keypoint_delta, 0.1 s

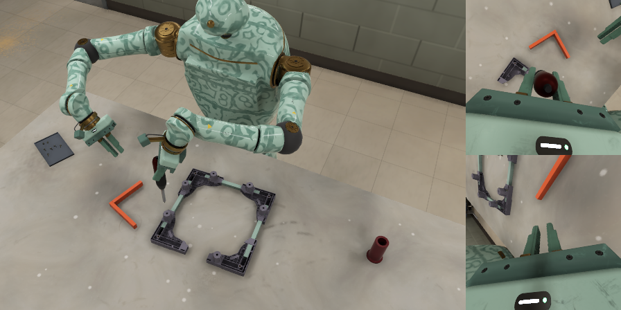R -402 1041 951, 57 77 -29, -82 51 -24, 15. L -222 919 760, -45 89 -1, -5 -1 100, 32. Base. Camera 1134, 0 74 67, 100 0 0

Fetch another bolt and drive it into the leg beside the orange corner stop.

R469498507480516497486512519 L498516491505504485505502505 B500500500
